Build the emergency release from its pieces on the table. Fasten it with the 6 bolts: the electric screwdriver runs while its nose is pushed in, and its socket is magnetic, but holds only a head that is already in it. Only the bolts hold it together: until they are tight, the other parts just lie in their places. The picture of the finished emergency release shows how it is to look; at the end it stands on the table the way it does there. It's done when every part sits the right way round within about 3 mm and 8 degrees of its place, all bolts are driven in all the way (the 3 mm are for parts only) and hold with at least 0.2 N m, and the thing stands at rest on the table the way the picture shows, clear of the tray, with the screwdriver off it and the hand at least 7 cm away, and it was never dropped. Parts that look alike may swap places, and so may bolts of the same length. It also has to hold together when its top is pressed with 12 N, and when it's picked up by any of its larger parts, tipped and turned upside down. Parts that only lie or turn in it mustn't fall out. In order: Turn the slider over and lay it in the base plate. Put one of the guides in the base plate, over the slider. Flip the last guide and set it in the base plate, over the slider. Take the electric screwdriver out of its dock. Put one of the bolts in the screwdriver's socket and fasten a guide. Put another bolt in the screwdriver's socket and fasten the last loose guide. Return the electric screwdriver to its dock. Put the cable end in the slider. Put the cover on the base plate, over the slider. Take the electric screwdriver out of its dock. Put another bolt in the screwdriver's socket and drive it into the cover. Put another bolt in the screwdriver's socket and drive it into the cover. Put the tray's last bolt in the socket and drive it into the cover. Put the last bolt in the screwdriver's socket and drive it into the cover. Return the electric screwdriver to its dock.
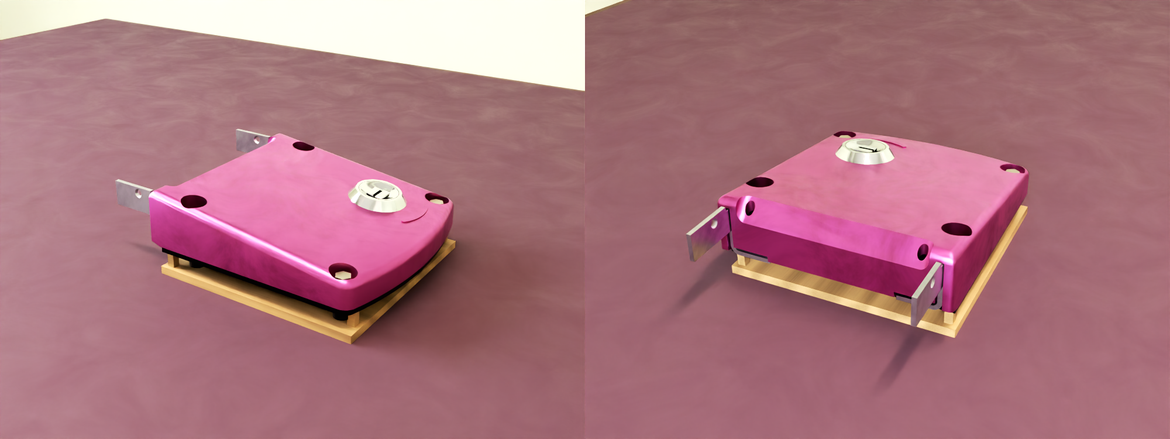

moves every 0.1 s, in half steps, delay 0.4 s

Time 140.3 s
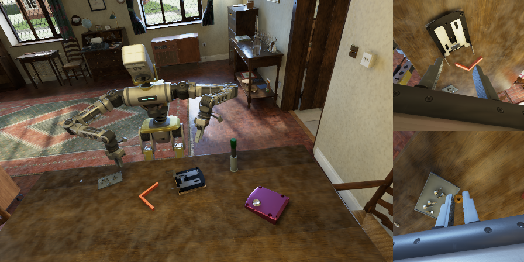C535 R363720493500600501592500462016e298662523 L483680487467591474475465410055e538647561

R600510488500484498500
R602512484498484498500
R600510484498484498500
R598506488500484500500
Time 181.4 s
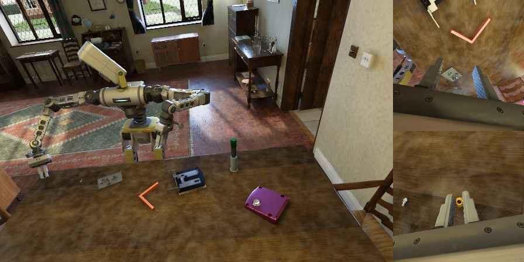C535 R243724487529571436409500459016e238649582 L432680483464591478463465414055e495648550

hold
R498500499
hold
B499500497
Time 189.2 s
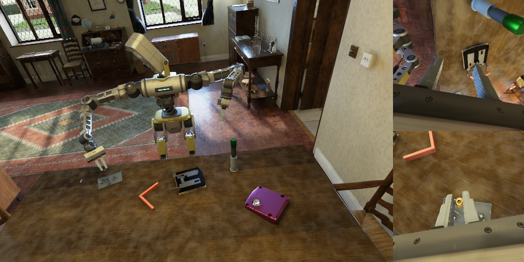C535 R343718481548571449427501432016e302653581 L521680532473591467493464407055e558637618

R467500520500508500500 L483500478500508500500 B521501528
R465500521499506498500 L482498476500508500500 B514500519
R461498521499508498500 L480498472500508500500 B507500509
R458498520500508500500 L479498473499508498500
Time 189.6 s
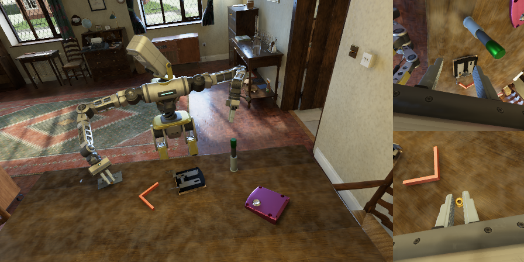C535 R362718454553572455435501424016e312649542 L534680526477591465503465406055e562641615

R465498520500506500500 L483498478499506498500
R480500513500504500500 L489500483500504500500
R491502505
L498500497
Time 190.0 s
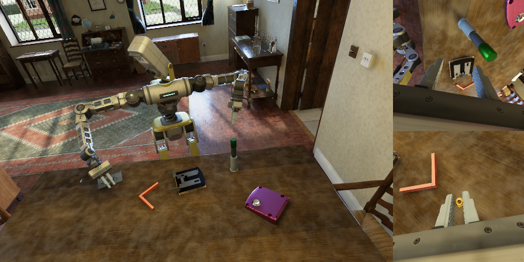C535 R360717452553571453433501426016e313644539 L533680520476591466501465406055e564646607

R498500501
hold
R498500501
hold
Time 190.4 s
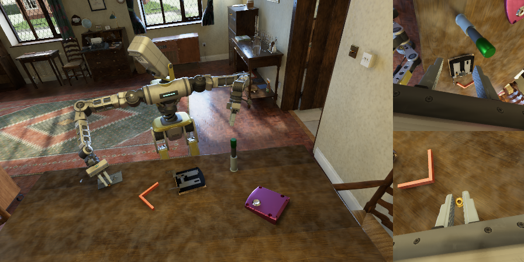C535 R357718454552571452432501427016e313643541 L532680518475591466499465406055e564648604

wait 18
E503501
E521503
E551507
E586511
E615515
E632517
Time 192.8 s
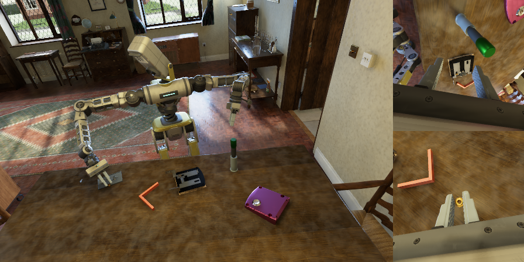C535 R357718454552571453432501427016e313642541 L532680518475591466499465406055e564648604

E636518
E624516
E599513
E563508
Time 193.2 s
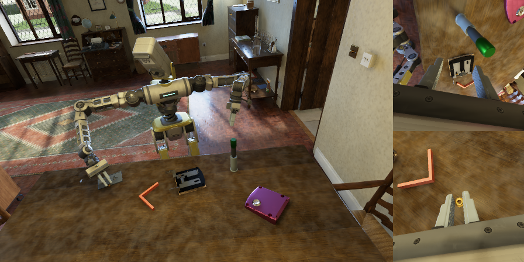C535 R357718454552571453432501427016e313642541 L532680518475591466499465406055e564648604

hold
hold
hold
hold
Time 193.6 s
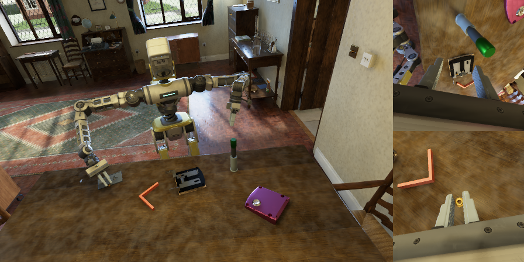C535 R357718454552571453432501427016e313642541 L532680518475591466499465406055e564648604

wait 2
L500500500500500500471
R506498502503502499500 L495498496498502499500
R515496505508504496500 L484494491492506500500
R527490508514506490500 L469490486485514500500
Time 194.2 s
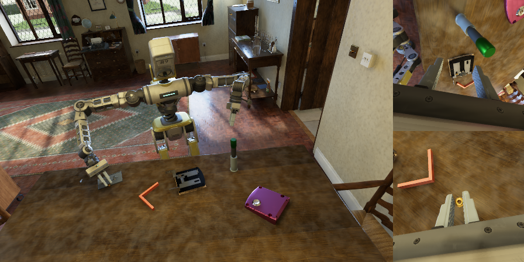C535 R357718454552571453432501427016e313642541 L532680518475591466499465406055e564648604

R540486514521508486500 L453488481481520500500
R550482515526508483500 L443486476477524499500
R554478515527510481500 L439486473473526500500
R557476513527512479500 L437488472471526499500
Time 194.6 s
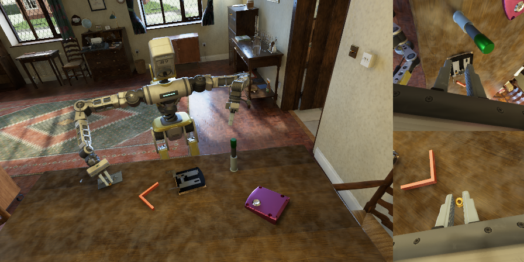C535 R359717455552572454430505428016e313642541 L529679516474589463496461408026e564648603

R558478516529512480500 L437488474471526499500
R560478516529510480500 L437488472473528500500
R560478516529510480500 L440486471473528500500
R560476516529512480500 L437486472473526500500
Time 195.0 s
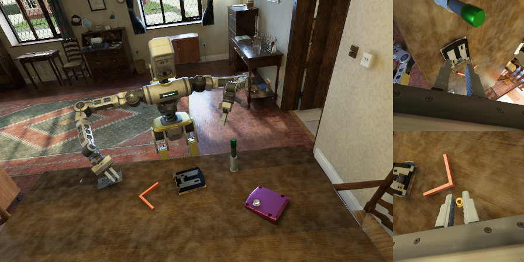C535 R370713458559572464428527436016e313643540 L517676511467582453480446419026e564650601

R558474516531512482500 L435484474473526500500
R556474515530510484500 L434486476473528500500
R556476515532510485500 L434486477471528499500
R555478517532510485500 L433486479470526501500
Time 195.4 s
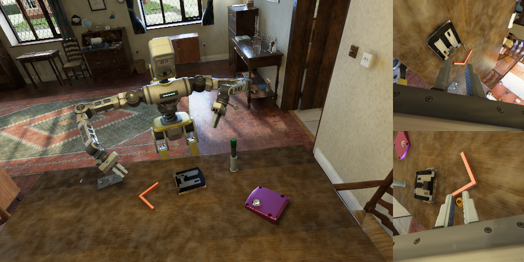C535 R384707462568569475429553453016e315646536 L502673504456570444463429440026e564655593

R557480520531510487500 L433486481472526502500e488520463
R554480521533508487500 L434488482473526500500
R552478520535508490500 L437488481473526500500
R553478518535508490500 L438494477475524499500
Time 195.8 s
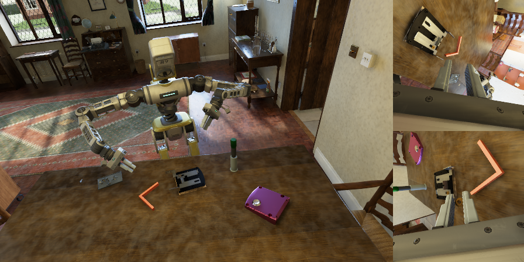C535 R396702466574565486434570473016e316650532 L487670499444558441453419465026e562661585

R557476518535508490500 L441502473481518500500
R558474516535508490500 L450508472487512500500
R556474515534508492500 L464514474
R556478515536508492500 L478510483
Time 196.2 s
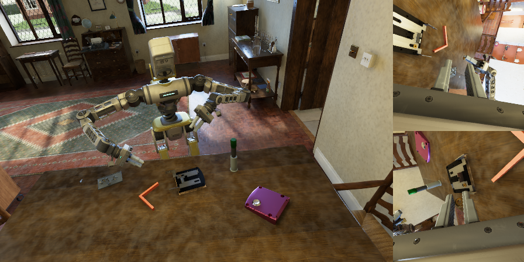C535 R407698470578562495438578494016e319652529 L475668496434548442449415488026e559664578

R558480516536506492500 L492506493
R559480518536506492500
R557480520535506494500
R555480519535504496500
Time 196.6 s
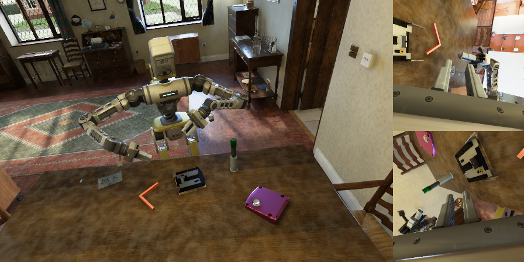C535 R419693473583556506444581518016e323656522 L465670490430544444448415498026e554670568

R555476517536504499500
R555474517536504499500e533502466
R553476518535502500500
R552474514535502500500
